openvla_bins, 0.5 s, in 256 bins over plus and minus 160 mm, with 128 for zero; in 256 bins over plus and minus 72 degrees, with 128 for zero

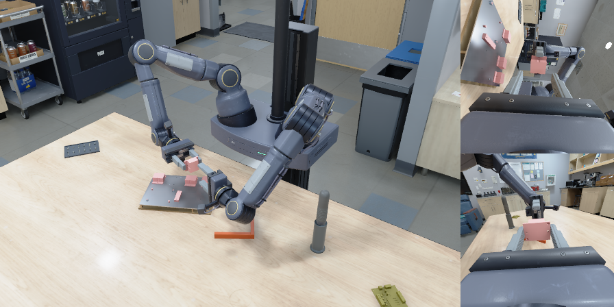R -134 33 1468, 55 45 -71, -84 31 -45, 52. L -91 71 1414, -54 -44 72, -3 -84 -54, 60. Base. Camera 1007, -2 -84 -54

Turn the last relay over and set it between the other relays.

128 128 128 128 128 128 98 118 120 140 130 127 129 138 128 128 128
